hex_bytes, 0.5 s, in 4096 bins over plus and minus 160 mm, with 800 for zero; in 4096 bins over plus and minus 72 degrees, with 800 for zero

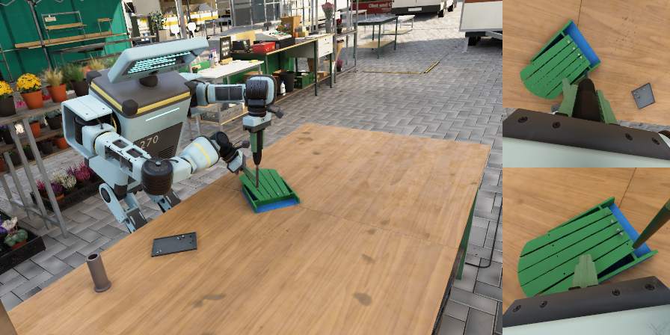R -46 649 1324, 62 78 1, -1 1 -100, 0. L -22 488 1246, -8 100 -4, -58 -8 -81, 33. Base. Camera 1484, -4 41 91, 100 9 0

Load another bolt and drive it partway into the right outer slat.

7D476C9337AB7F784FFFF8578488BC864834801FFF800800800
